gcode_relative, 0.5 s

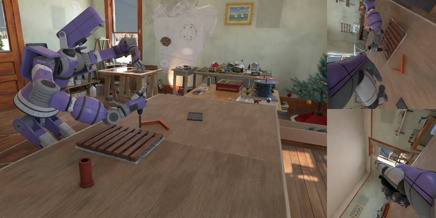R 591 -137 978, -3 94 33, 99 -1 11, 0, tips 66 95 79, 21 34 77, 5 29 63, -11 28 60. L 522 159 1042, 64 7 -76, -1 100 9, 2, tips 18 -35 107, 18 -60 108, 6 -44 74, -10 -40 66. Base. Camera 903 -1244 1237, -17 94 -29, 98 18 2

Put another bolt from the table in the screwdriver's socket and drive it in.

T1 G91 G1 X-0.9 Y0.6 Z-1.1 A0.2 B0.3 C0.7 S0.0
T2 G91 G1 X0.0 Y0.0 Z0.0 A0.0 B0.0 C0.0 S2.6
